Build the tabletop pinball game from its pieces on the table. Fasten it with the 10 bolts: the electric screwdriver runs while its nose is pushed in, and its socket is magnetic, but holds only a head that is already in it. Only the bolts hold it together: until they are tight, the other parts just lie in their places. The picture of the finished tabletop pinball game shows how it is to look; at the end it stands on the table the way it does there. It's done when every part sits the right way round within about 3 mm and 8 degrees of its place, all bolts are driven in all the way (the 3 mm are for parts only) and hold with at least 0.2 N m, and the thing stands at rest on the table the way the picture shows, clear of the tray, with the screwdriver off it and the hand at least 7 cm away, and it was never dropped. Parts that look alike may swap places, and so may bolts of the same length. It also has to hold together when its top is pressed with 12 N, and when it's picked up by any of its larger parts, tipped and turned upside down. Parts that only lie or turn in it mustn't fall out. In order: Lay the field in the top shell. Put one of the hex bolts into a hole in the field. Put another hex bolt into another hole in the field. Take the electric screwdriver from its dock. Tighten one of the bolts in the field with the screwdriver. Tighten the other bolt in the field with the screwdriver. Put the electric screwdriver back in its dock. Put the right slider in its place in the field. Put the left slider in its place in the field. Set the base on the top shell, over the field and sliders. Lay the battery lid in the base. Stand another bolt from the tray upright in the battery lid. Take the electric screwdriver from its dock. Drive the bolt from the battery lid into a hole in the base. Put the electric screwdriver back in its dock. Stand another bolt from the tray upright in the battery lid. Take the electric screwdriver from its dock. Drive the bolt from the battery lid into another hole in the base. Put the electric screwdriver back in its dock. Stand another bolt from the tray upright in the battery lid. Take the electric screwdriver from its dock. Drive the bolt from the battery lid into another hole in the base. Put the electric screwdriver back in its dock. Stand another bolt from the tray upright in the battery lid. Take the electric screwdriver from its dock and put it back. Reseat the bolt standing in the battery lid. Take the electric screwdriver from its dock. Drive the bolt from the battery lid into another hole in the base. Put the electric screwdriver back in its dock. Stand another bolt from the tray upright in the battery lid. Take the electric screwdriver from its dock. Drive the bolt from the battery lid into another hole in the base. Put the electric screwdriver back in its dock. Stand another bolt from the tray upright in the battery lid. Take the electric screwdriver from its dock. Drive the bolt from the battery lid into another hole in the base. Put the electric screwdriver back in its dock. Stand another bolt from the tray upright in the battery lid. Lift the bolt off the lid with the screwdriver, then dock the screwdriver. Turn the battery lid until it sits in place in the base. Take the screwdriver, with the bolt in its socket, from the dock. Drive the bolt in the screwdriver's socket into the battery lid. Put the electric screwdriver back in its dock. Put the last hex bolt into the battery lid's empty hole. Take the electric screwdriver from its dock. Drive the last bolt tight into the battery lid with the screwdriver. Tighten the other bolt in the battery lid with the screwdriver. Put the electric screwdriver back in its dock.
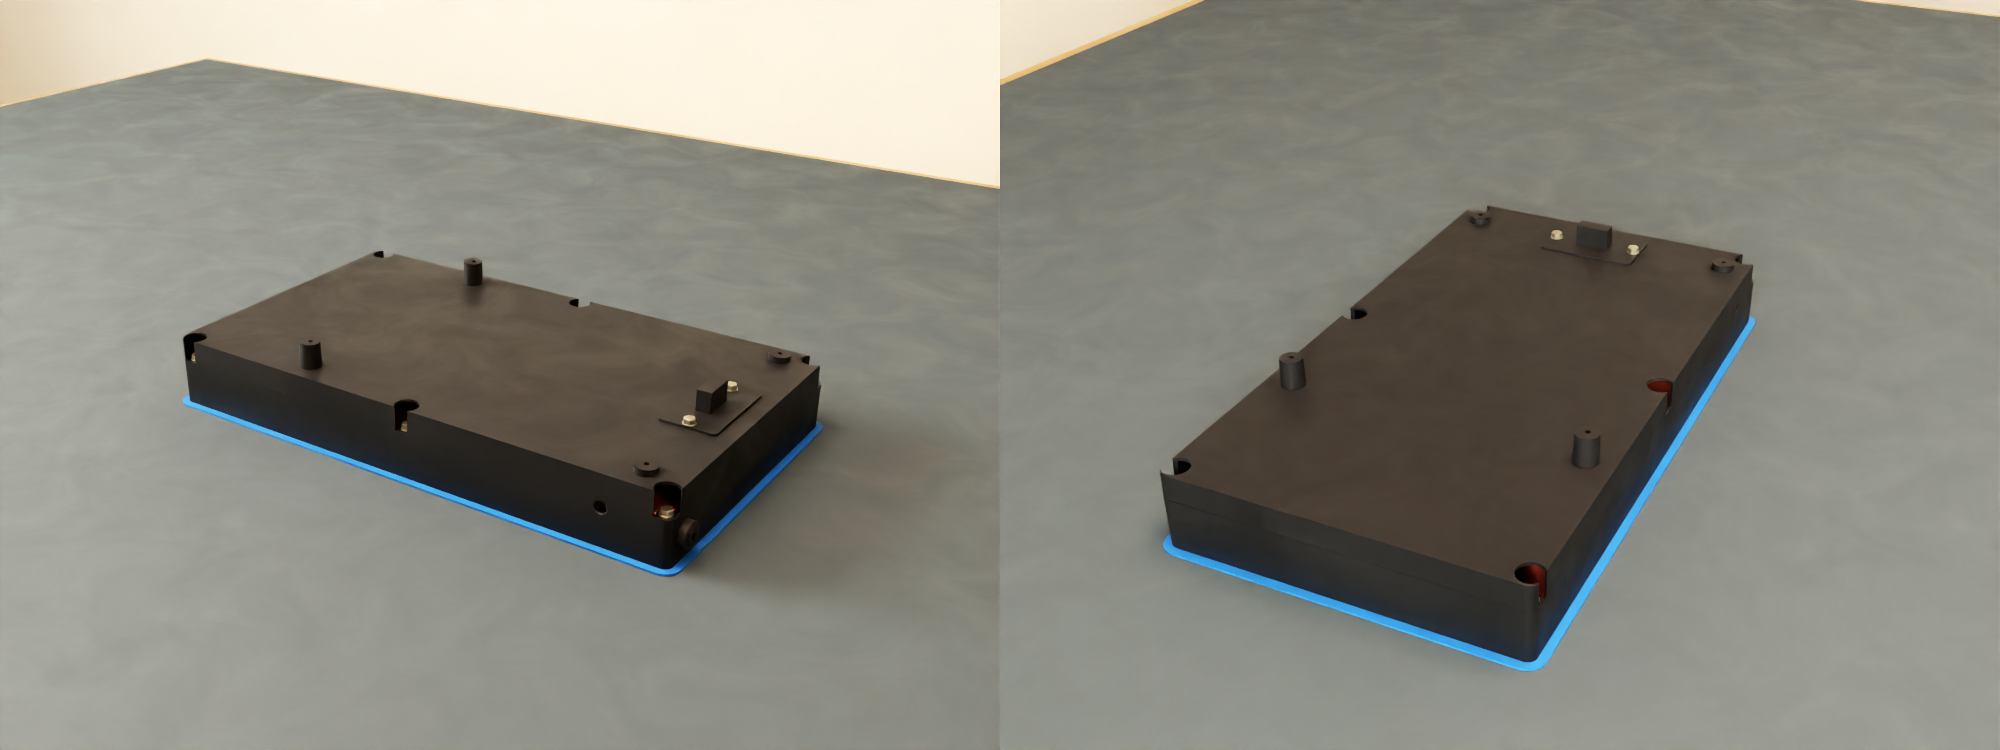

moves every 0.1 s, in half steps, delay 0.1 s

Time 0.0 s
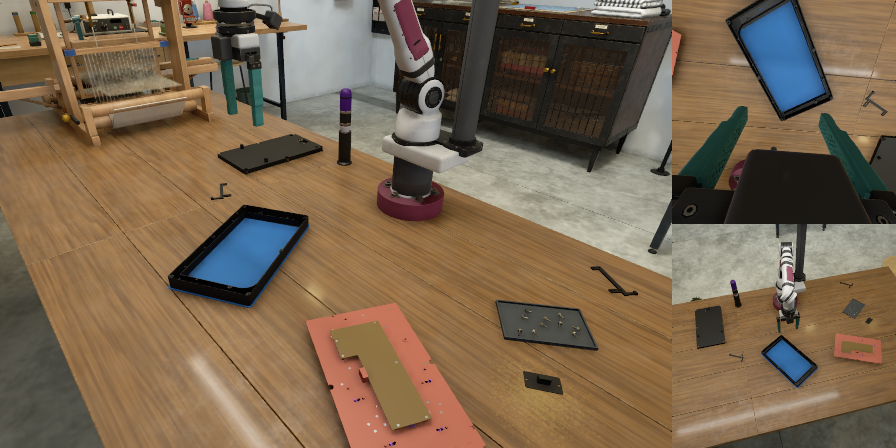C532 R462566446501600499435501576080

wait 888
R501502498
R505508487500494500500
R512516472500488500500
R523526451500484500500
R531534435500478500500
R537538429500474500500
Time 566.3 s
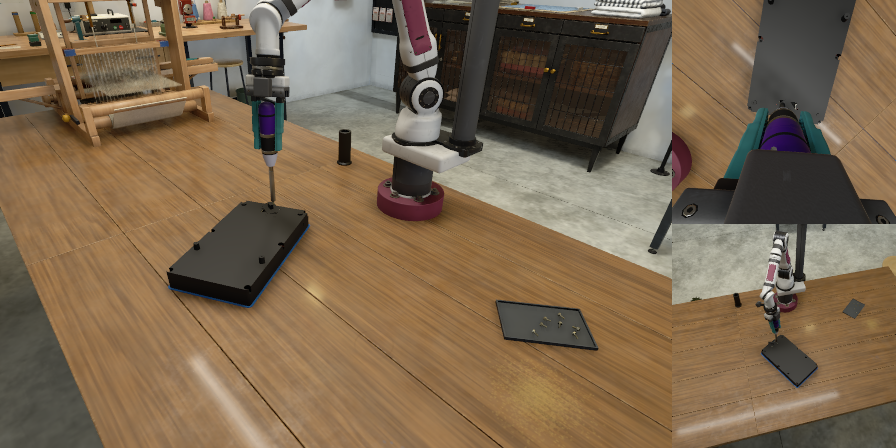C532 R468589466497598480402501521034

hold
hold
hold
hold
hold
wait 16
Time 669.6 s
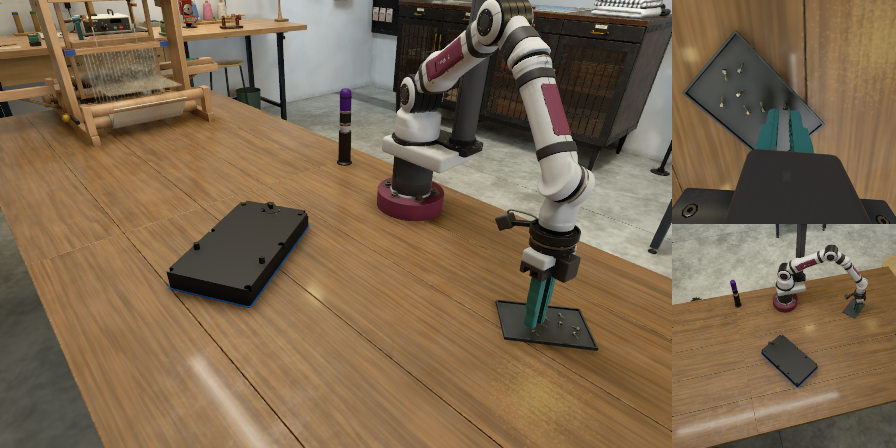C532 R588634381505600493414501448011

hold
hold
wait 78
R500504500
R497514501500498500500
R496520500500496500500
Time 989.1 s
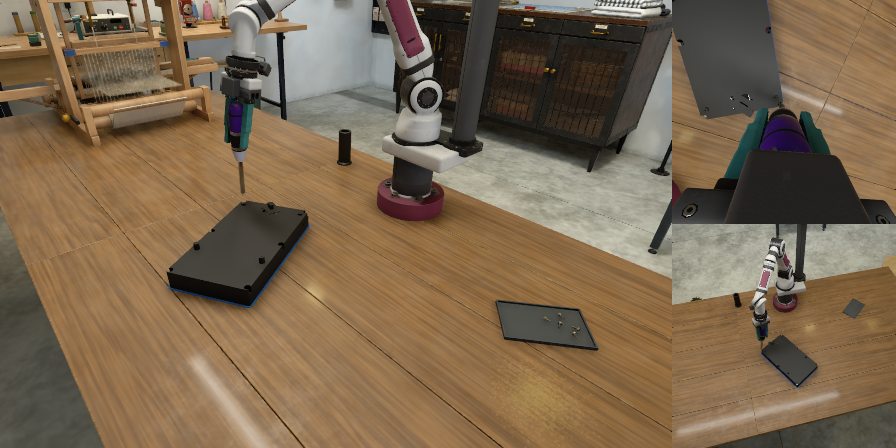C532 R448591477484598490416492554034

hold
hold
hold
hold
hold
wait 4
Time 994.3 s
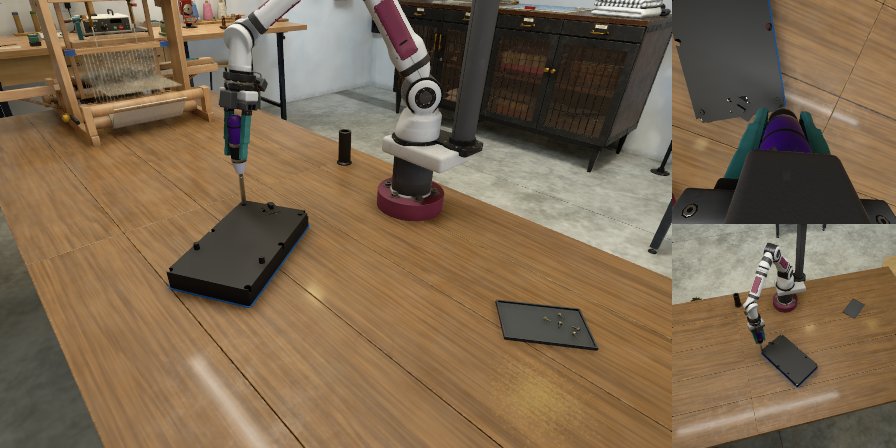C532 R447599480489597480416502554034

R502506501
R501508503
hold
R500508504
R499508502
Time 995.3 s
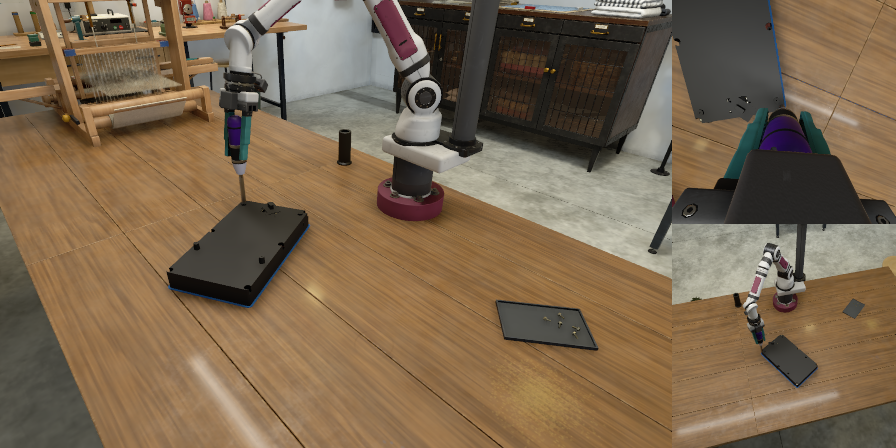C532 R447600481489597479416502554034

R501506503
hold
hold
R500508500
hold
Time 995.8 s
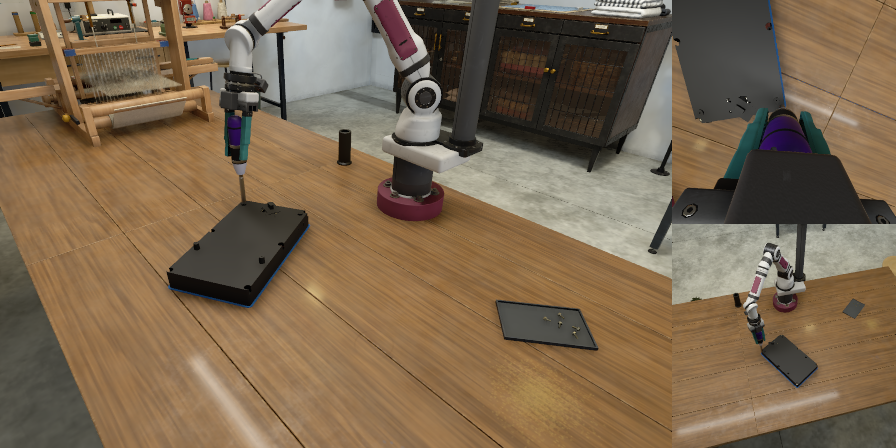C532 R447600481489597479416502554034

hold
R501508503
hold
hold
hold
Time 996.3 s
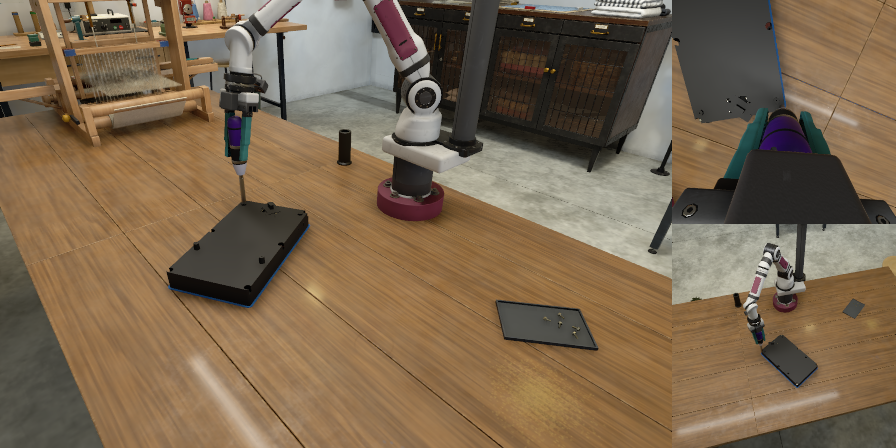C532 R447600481489597479416502554034

hold
hold
hold
R500508500
hold
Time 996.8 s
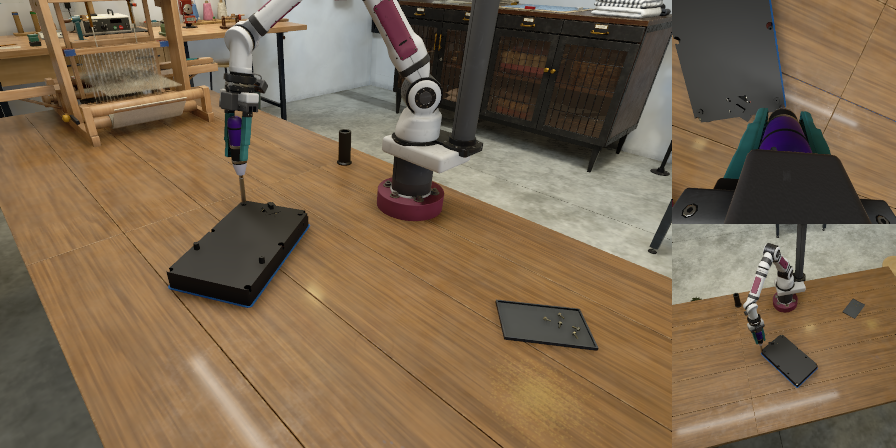C532 R447600481489597479415502553034

hold
hold
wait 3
R500508504498500499500
R498506508495500497500
R498506508
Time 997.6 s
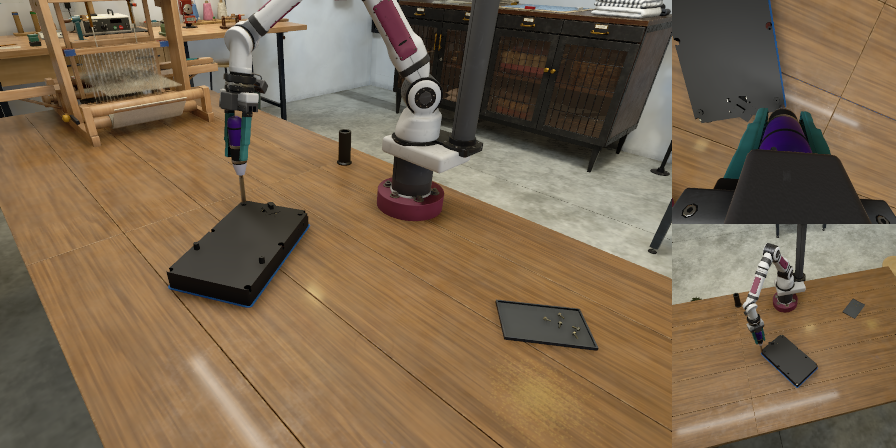C532 R447600481489597478416503554034

hold
R501494503
R501472503
R501470503
R501480503
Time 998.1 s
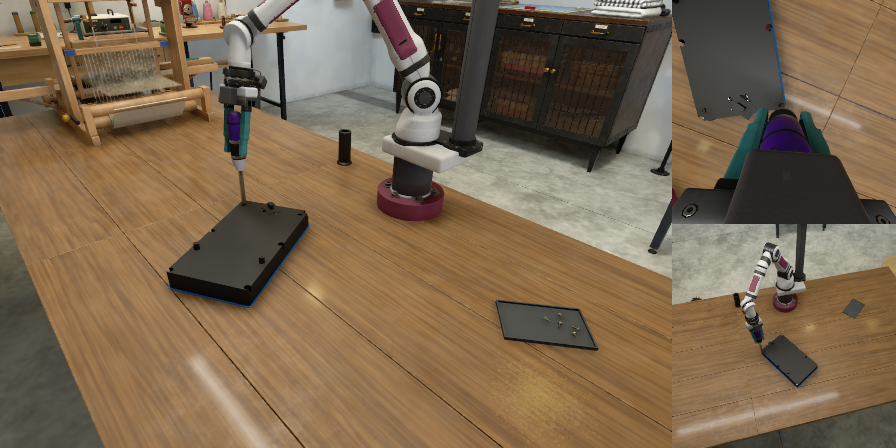C532 R447597482490597477416504554034

hold
R500498500
hold
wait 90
R502494501
R506480501504504502500
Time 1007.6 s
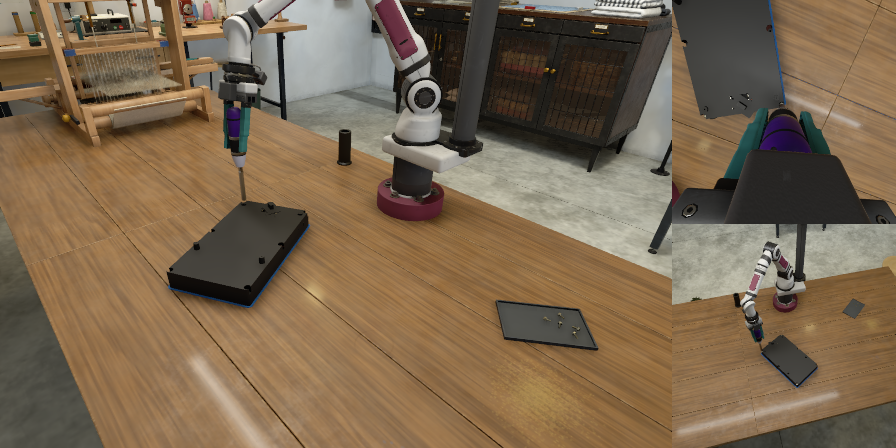C532 R447596482490597477416504554034

R511470513505512503500
R522470545504528502500
R531476576502542501500
R536482588501550498500
R540484593501554498500
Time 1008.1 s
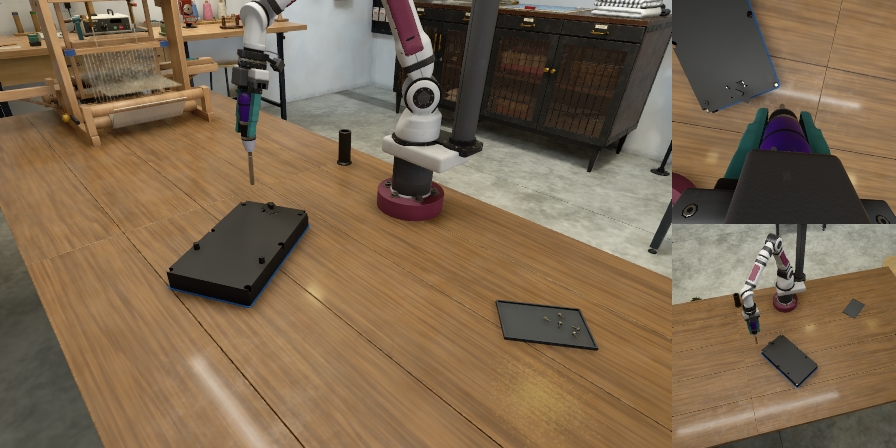C532 R452589494483597483431501573034

R544482594501554498500
R546480594502554496500
R547478596502554496500
R549478597503554499500
R554478593503556499500
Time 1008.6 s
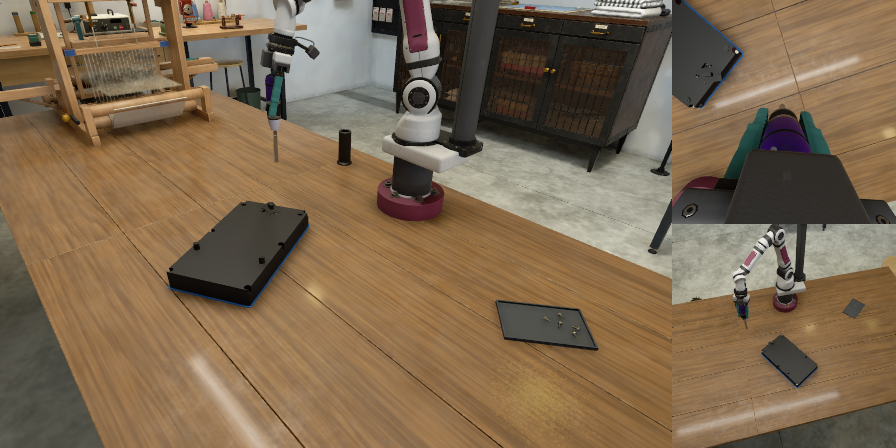C532 R465584520477597492475502597034

R555480589502556496500
R559482586501556498500
R564484585501556498500
R571480586502556496500
R574476583502558496500
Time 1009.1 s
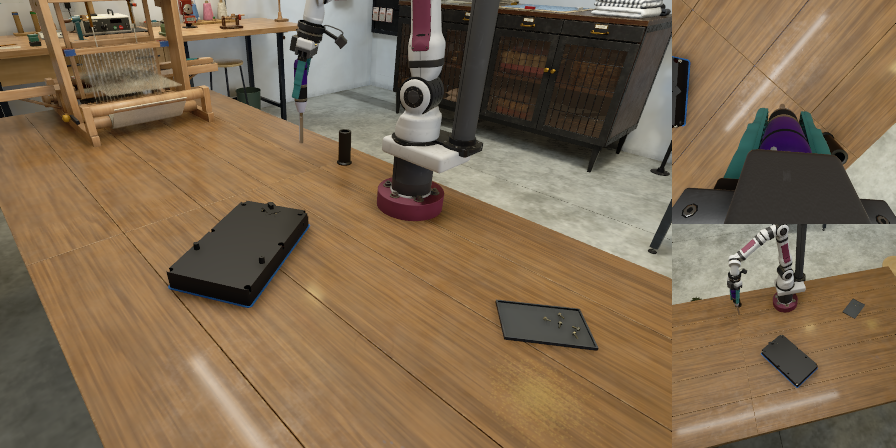C532 R482579543477597504527502596034

R578476576501558498500
R581478571503558499500
R582478569502560496500
R576482566502558496500
R565498553501550498500
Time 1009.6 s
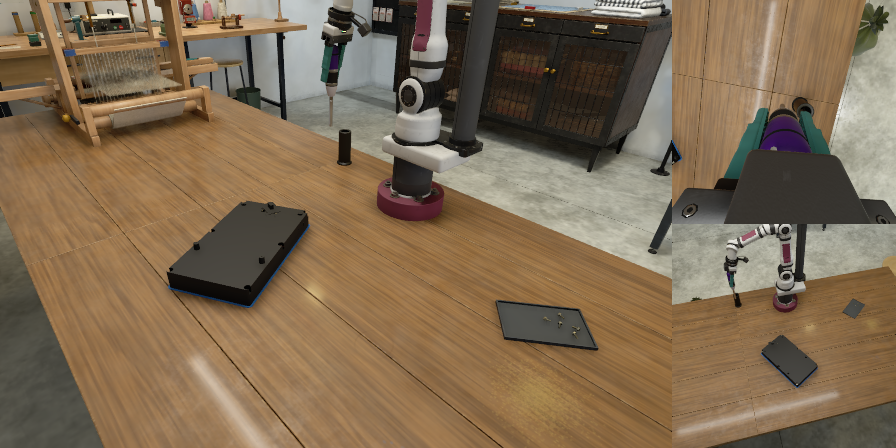C532 R504573563483597515573502568034

R551520537501536498500
R528542516501520498500
R509558505
R503570499
R502572496
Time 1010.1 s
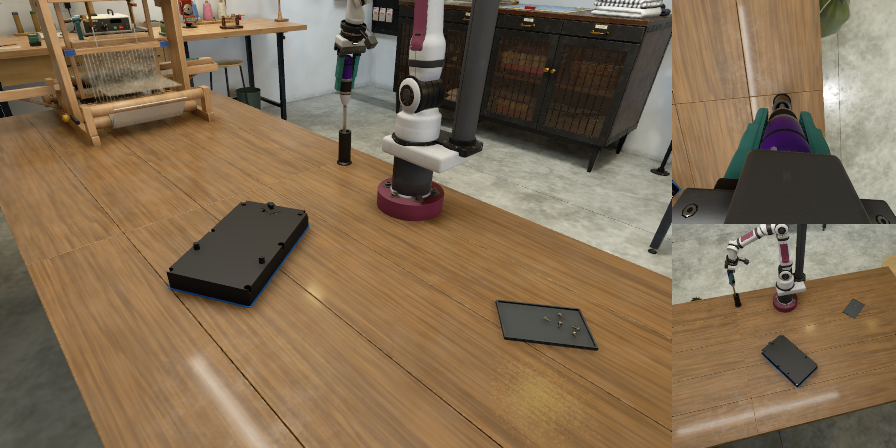C532 R513584569487597519587501550034

R504568497
R504558497
R502544496
R499530497
R499514497
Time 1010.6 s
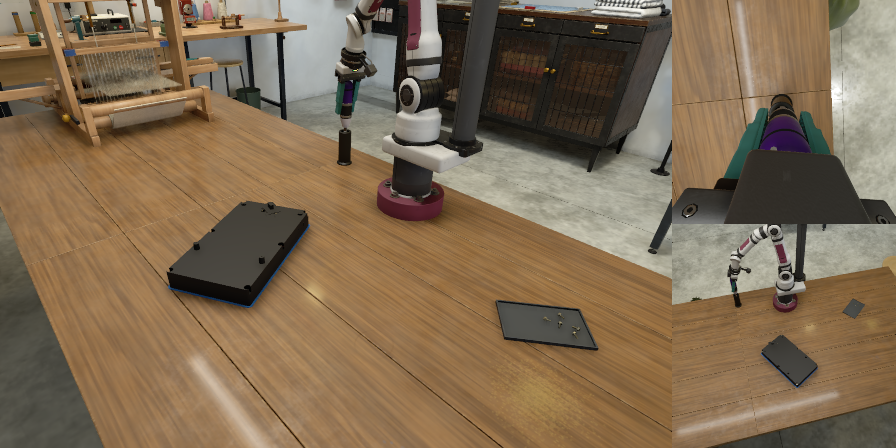C532 R513600568487597519587501550034

hold
hold
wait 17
R499502502
R498510504
R498514504
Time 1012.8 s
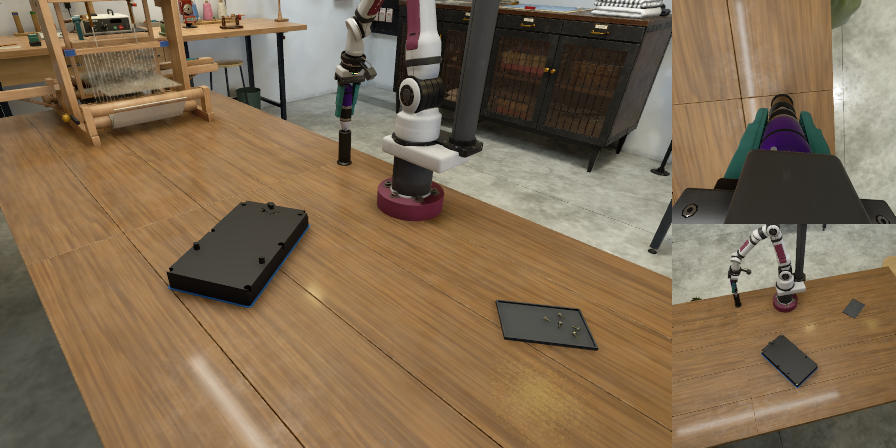C532 R513601568487597519587501550034

R499516502
R500512500
R501506503
R500502504
hold
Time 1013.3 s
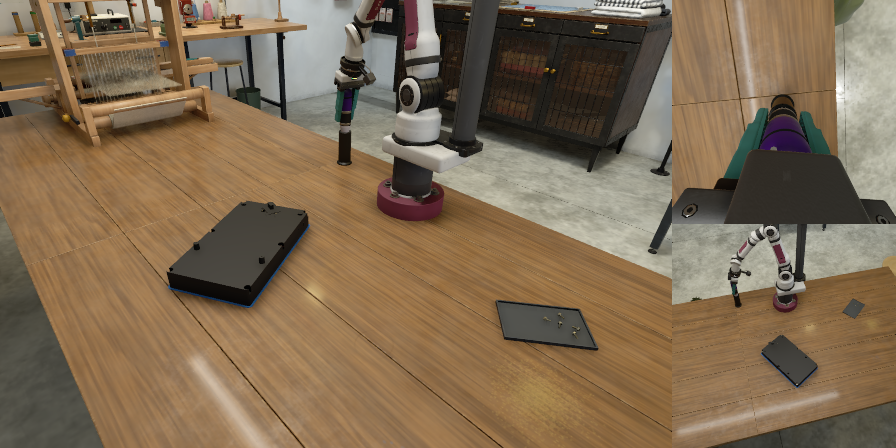C532 R513605568487598518587502550034

hold
hold
R500502504503500499518
R500504504
hold
hold
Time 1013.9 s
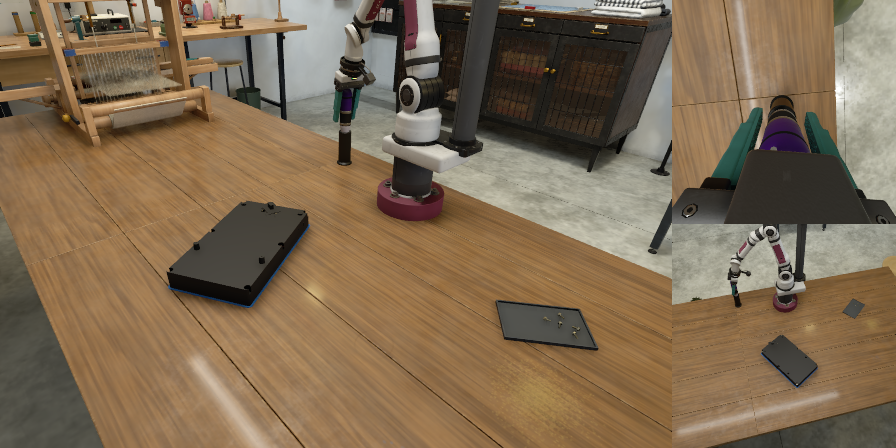C532 R513605569488598519587501550052

hold
hold
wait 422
R502494496
R505482487
R514466473
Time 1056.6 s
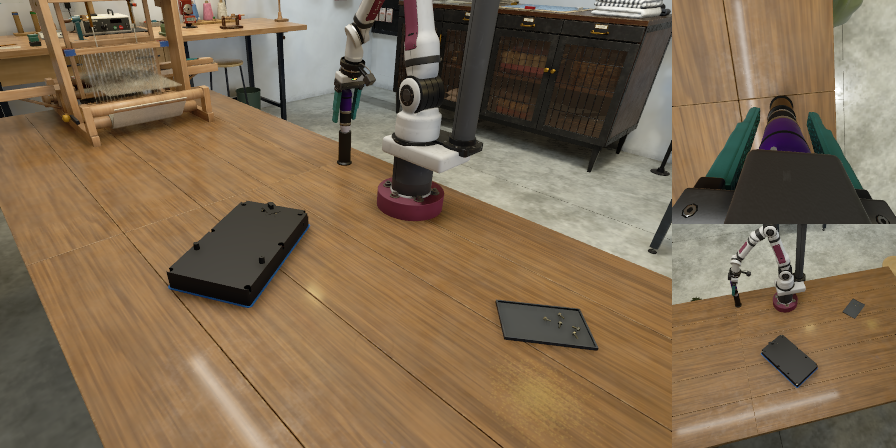C532 R513605569488597519587501550052

R525448459
R527442442500498500460
R515444431498494499460
R489466434497484496462
R455512448497468496500
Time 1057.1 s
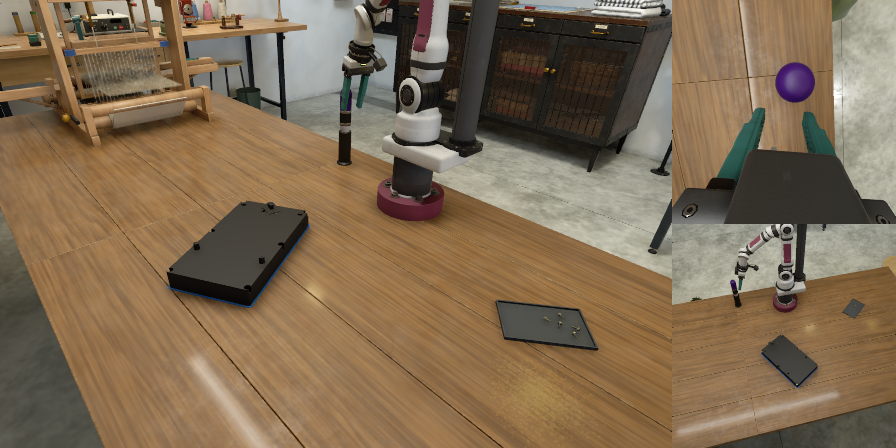C532 R518591556487597520586501552034

R426544464497460496500
R412550479496460498500
R403544491497462501500
R399536504499468502500
R402526499499468502500
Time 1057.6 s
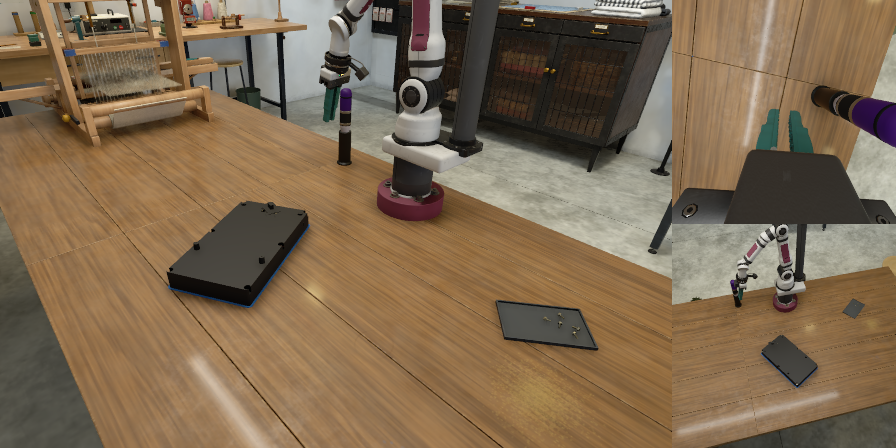C532 R499600548485598514565499576011

R410516470499464502500
R417512442499460502500
R421510430499458502500
R422512429497458501500
R423514427497458501500
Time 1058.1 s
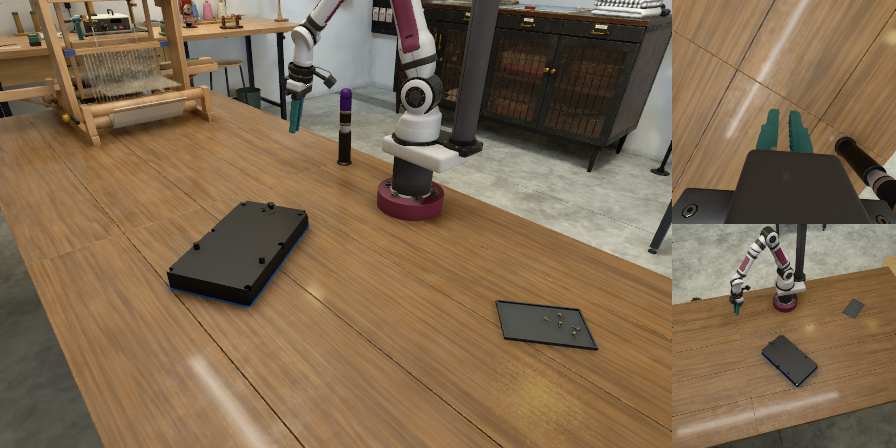C532 R475604539483598509535498593011

R423514427497458501500
R424512425497458501500
R434512419497458501500
R453512408497458501500
R472510398497458501500
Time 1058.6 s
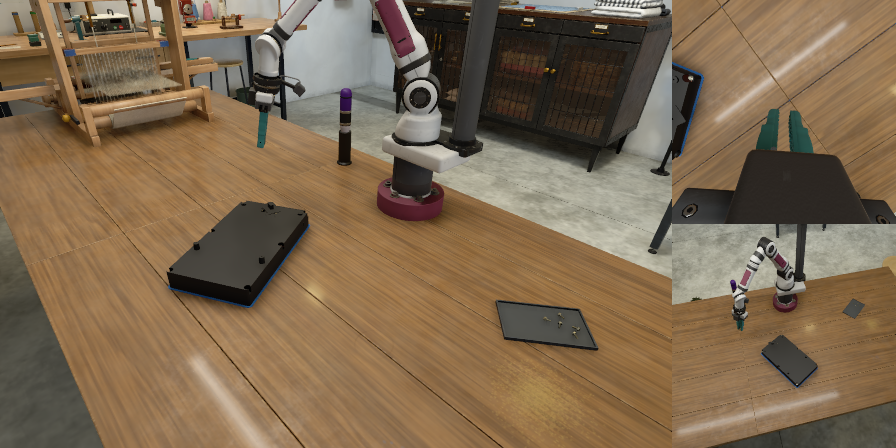C532 R455608519483599501497498600011

R489512393497460501500
R501514393497462501500
R510514393497462501500
R515510396498462499500
R514506397498462499500
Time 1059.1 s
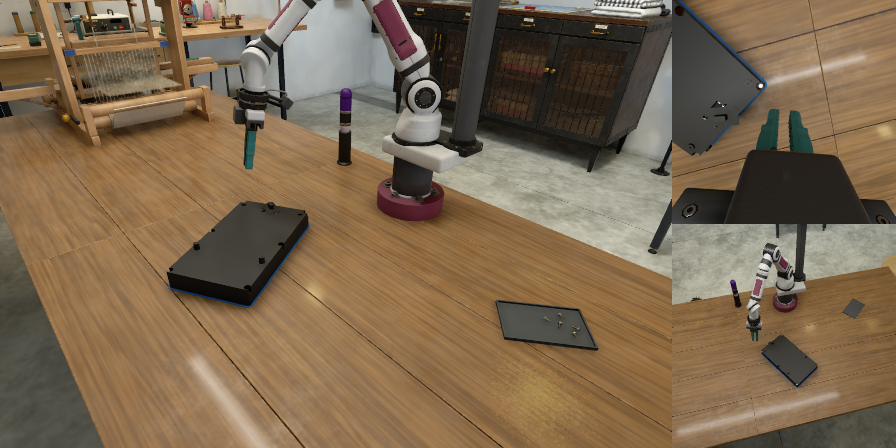C532 R452611490484599495462498592011

R517506396498462499500
R523508395498462499500
R528512397498462499500
R535512401498462499500
R542510405499464497500
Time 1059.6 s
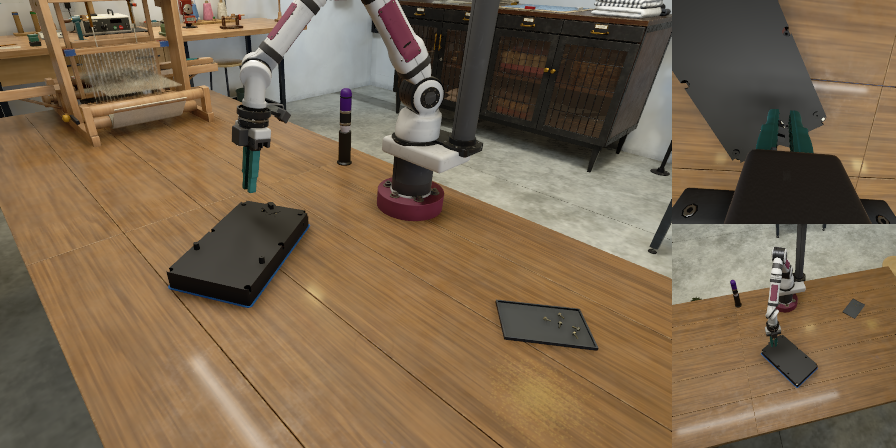C532 R457613463487599491432498574011

R546510407497464496500
R550512407496462498500
R554512408498462499500
R559510411499464497500
R567508413499464497500
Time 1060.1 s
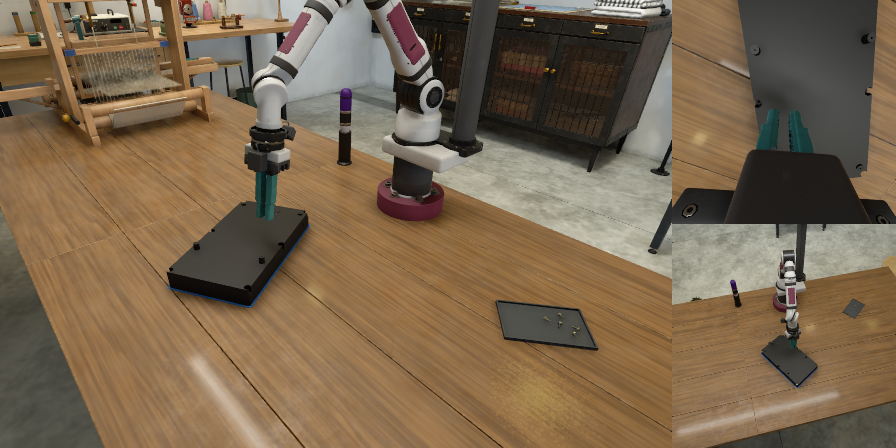C532 R469616437492599489411498546011

R573510418499464497500
R576508422499464497500
R577506425498464499500
R579504428498464499500
R584506433499464497500
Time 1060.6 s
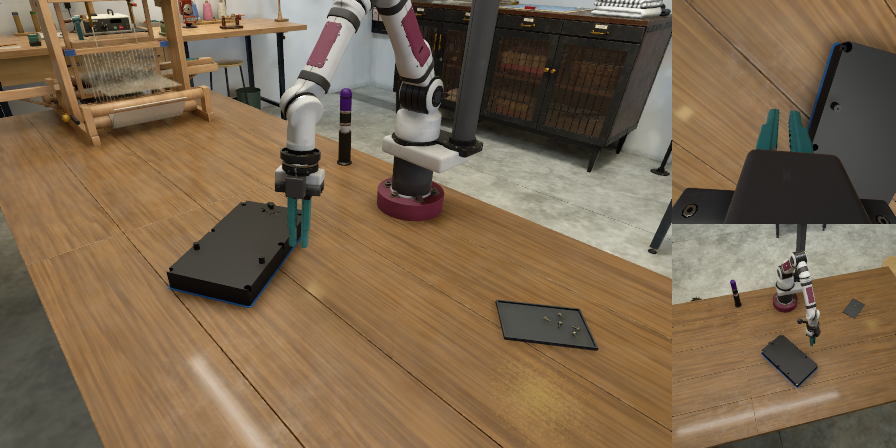C532 R488618415496599488401498515011

R590512438499464497500
R595514443499464497500
R595514446499464497500
R596512448499462497500
R598508454499464497500
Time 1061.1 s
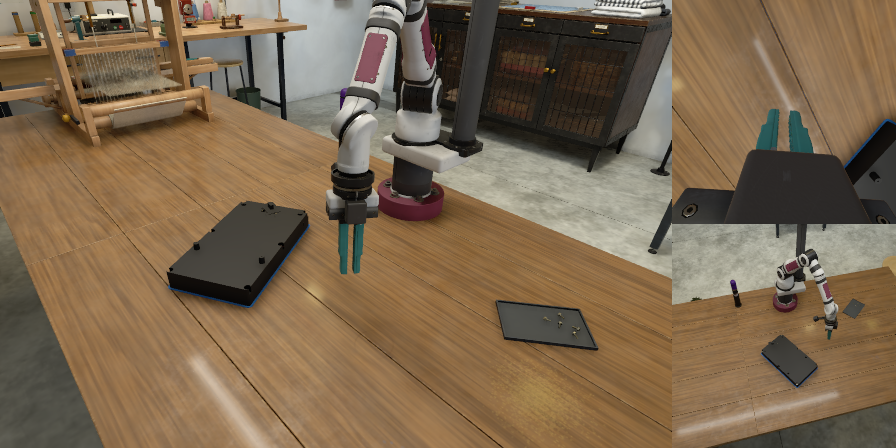C532 R512621398501599489402499482011

R598508458501464498500
R599512465501464498500
R600512471499464497500
R600510477500464496500
R601508482501464498500
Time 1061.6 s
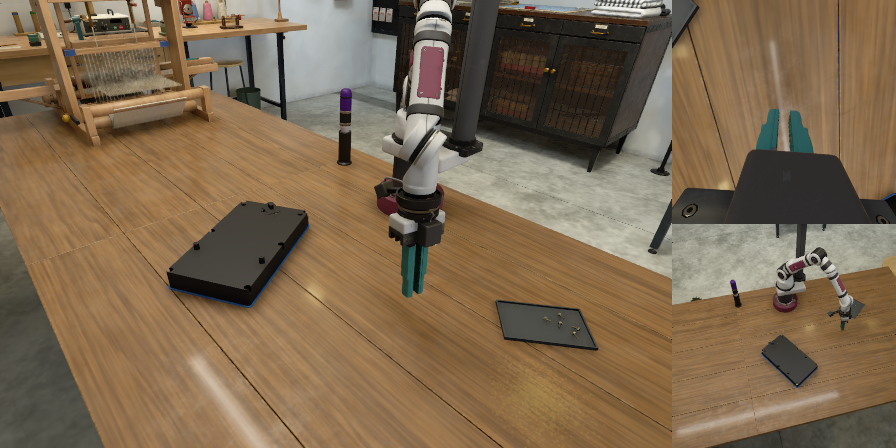C532 R539623388504599491413499450011

R604506486501464498500
R607506492501464498500
R606510500501464498500
R605514506501464498500
R607516510501462498500
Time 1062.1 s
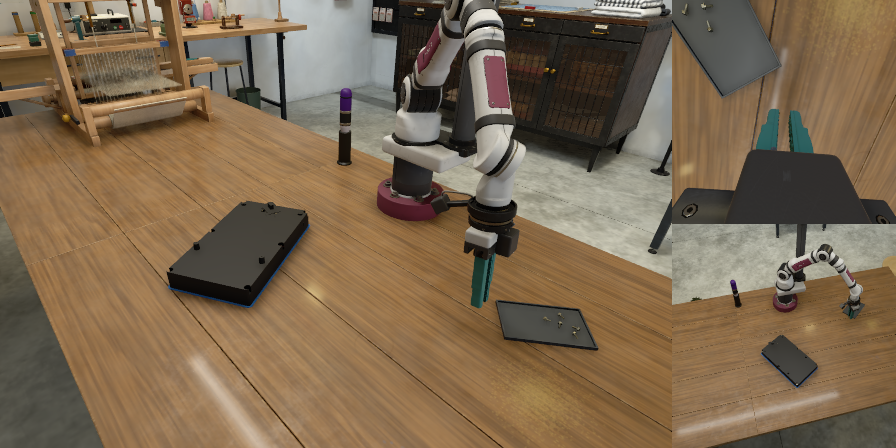C532 R567625384506600494434500424011

R605518514501464498500
R601522514501466498500
R579524512499474497500
R545530509499486497500
R517528506501494498500
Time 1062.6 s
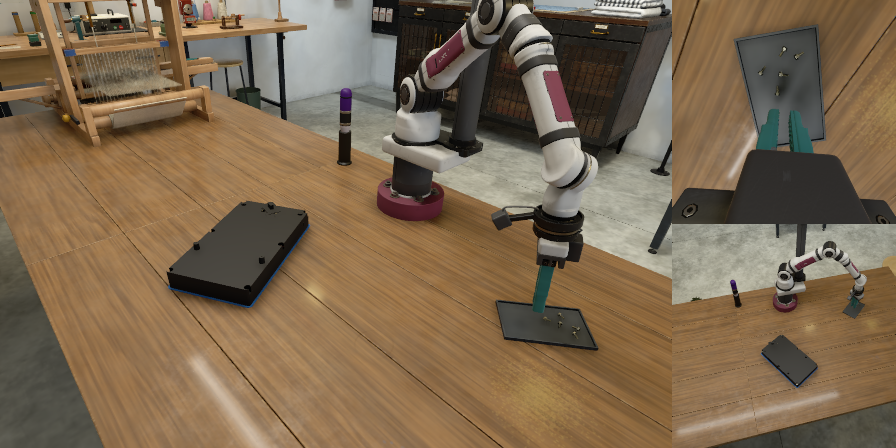C532 R593630387507600497461500408011

R505514503
R502504501
hold
hold
hold
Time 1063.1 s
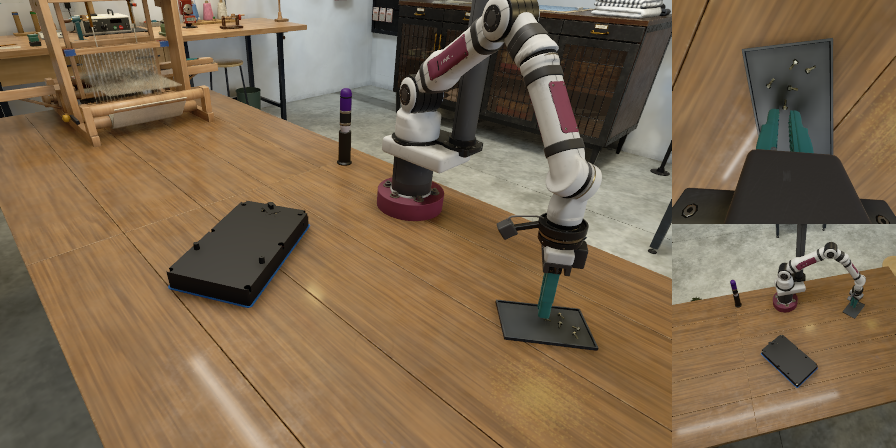C532 R595634388508600498463501407011

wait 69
R500502500
R501510498500498500500
R499520497
R499520497
R500514500
R502508501498498499500
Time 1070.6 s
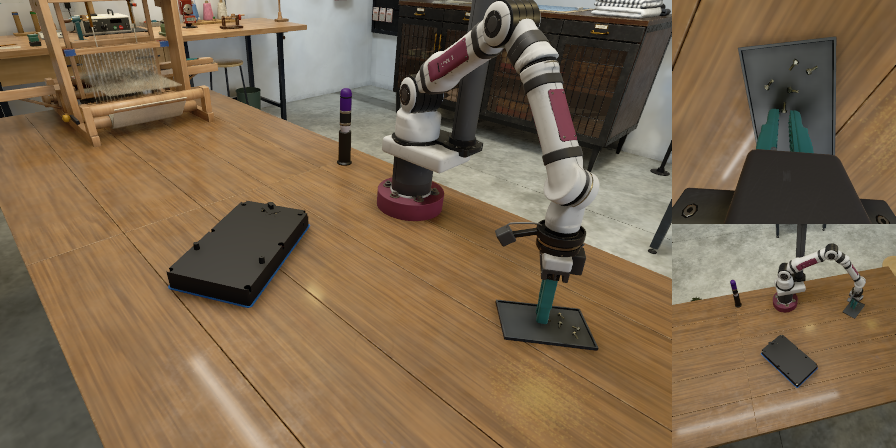C532 R595637388508600498464501407011

hold
hold
R500504500500500500490
hold
hold
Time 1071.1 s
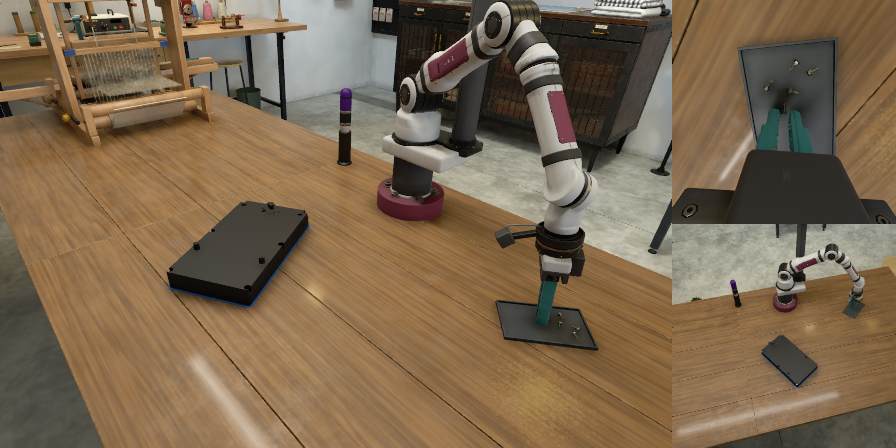C532 R595638388508600498465501407010

hold
hold
hold
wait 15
R497490501
R491472500502502501500
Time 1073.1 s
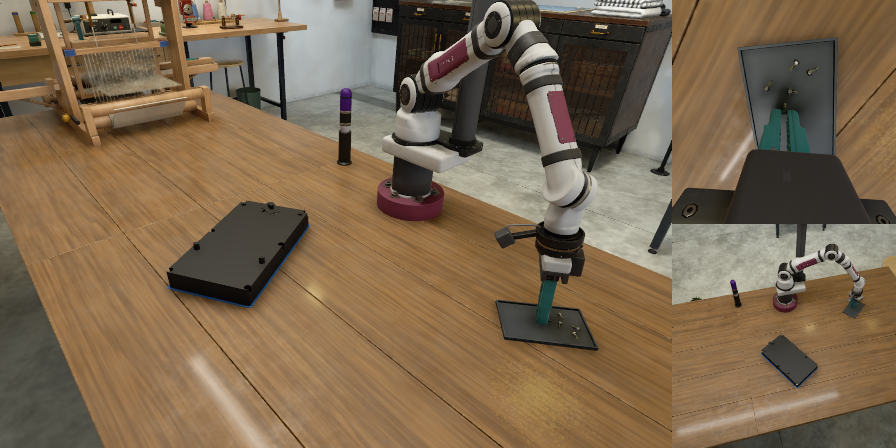C532 R595638388508600498464501407006

R462464499503506508500
R427468498501510516500
R402476502502514523500
R393480506502516526500
R391482507504516527500
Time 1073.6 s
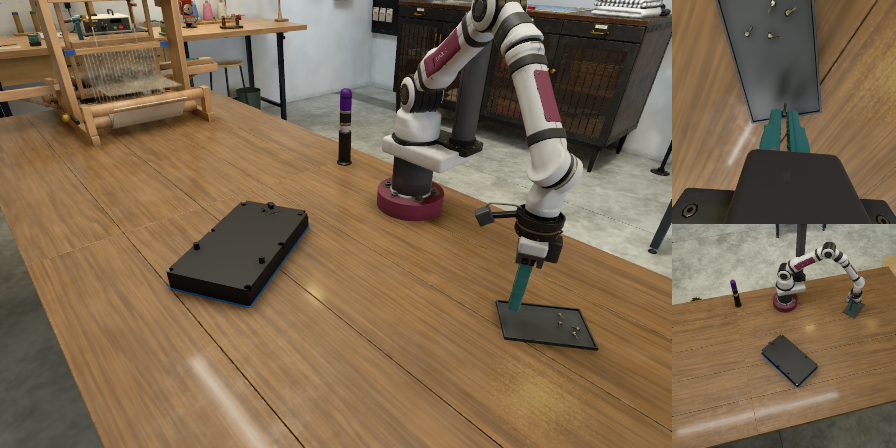C532 R578630388497600498457497410006

R392486510506518528500
R391488516508518529500
R392490523509516527500
R393492528510516525500
R394492536511518526500
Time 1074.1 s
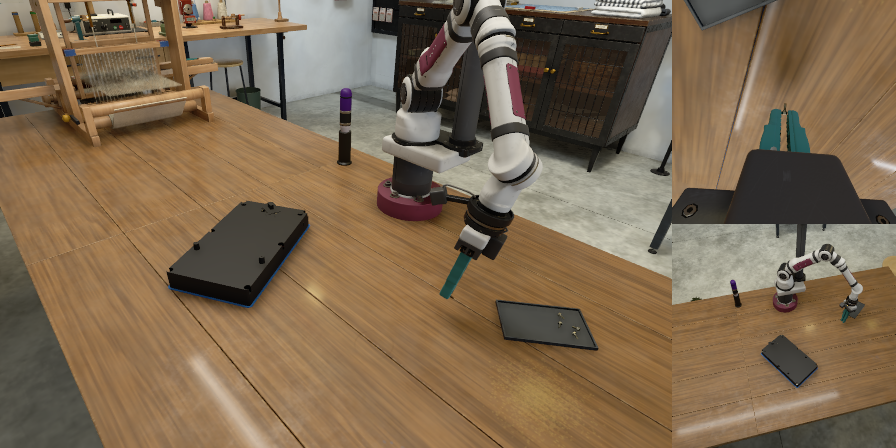C532 R549626393475597507445491417006

R399488540513518527500
R402484542514516525500
R405484546515516523500
R409486550517518524500
R410486557519518523500
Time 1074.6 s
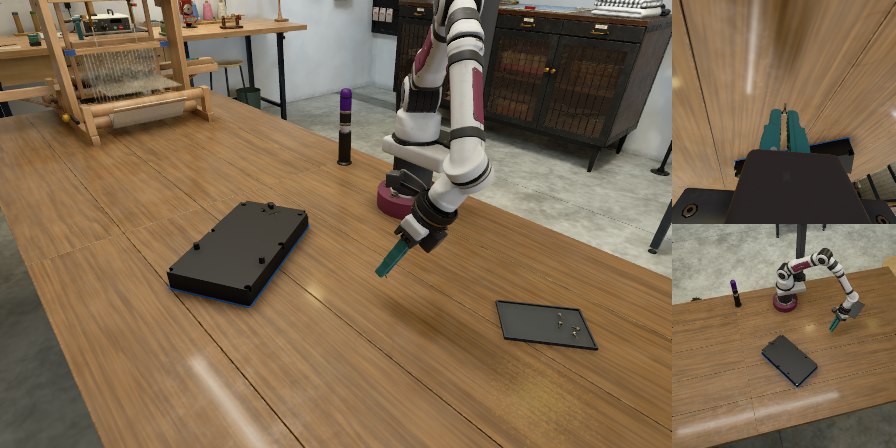C532 R522622404458588523434488426006

R408486565520518522500
R413486570520516522500
R420486573521516520500
R420488576522518518500
R419490580525518517500
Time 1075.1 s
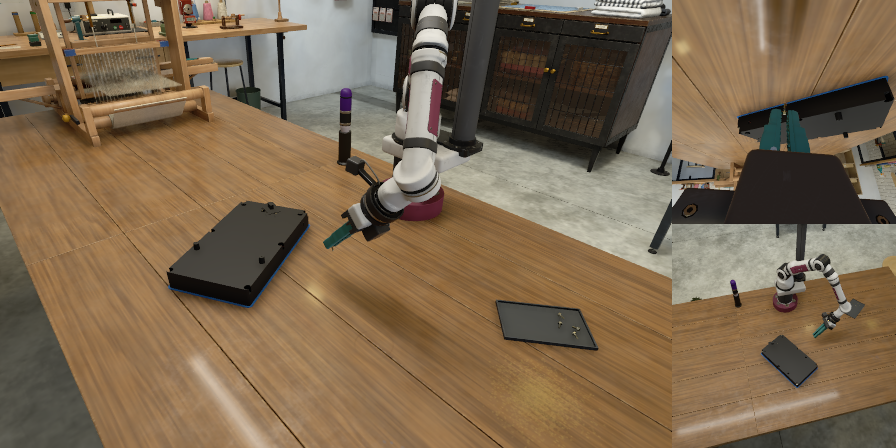C532 R499619423449573546425488435006

R424490582526518515500
R429490585526518515500
R436492589527518514500
R439492592528518512500
R444492592529518508500
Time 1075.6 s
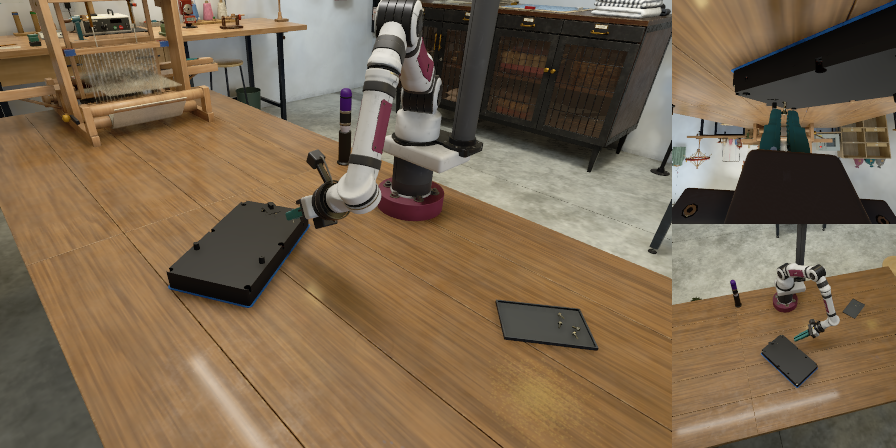C532 R479616446452554569416493447006

R449490591530518507500
R457500584528516507500
R465516572522514505500
R478528547514508503500
R493536519506502501500
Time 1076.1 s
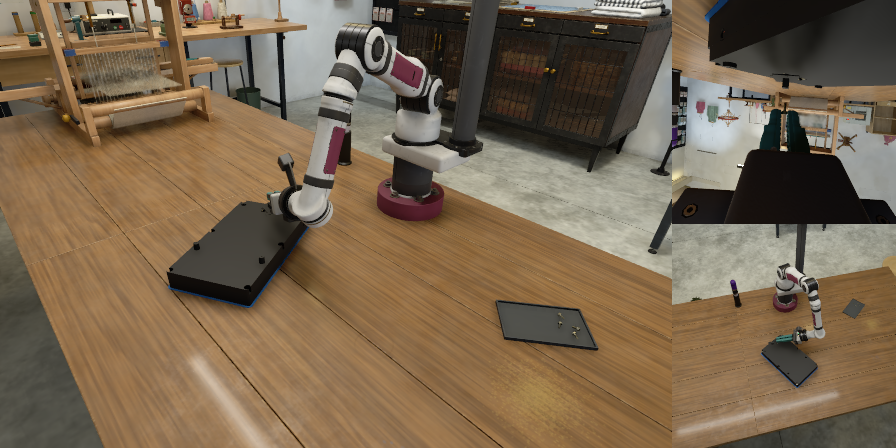C532 R467617468462534586408499460006

R501526503
R501510498
hold
hold
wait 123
R499498497
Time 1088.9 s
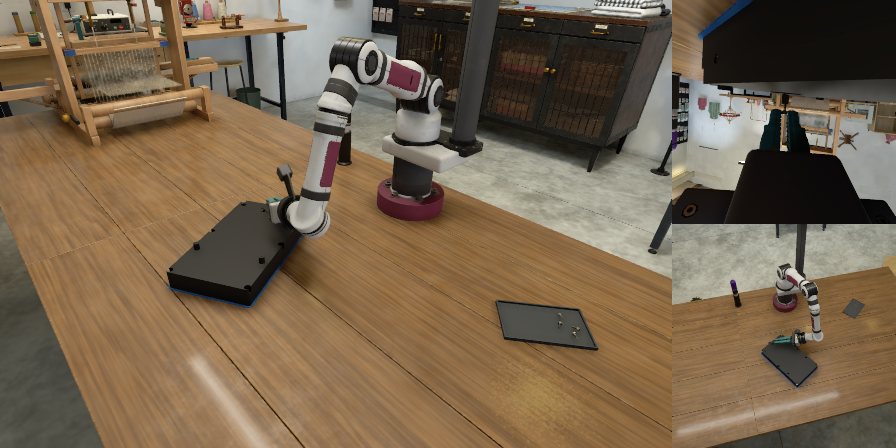C532 R467622469462532587408500460006

R501496494
R502496492
R502498496
hold
hold
